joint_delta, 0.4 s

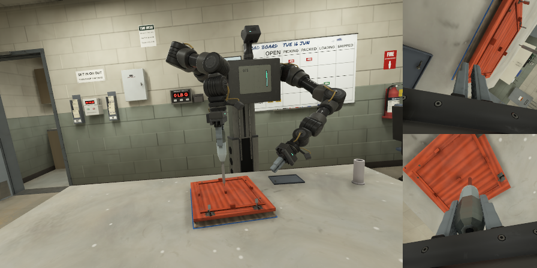R joints 105 40 -125 86 -65 14 73, 569 -382 273, 0 1 -100, 89 -46 0, 34. L joints 60 12 -107 79 -12 -3 -23, 482 -106 88, 11 -78 -62, 20 -59 78, 7. Torso joints 853. Base. Camera 1255 -586 428, -97 18 -16, 20 98 -9

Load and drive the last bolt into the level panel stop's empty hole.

R475519482334493550332490 L498467612516250372967501 T497 B500500500
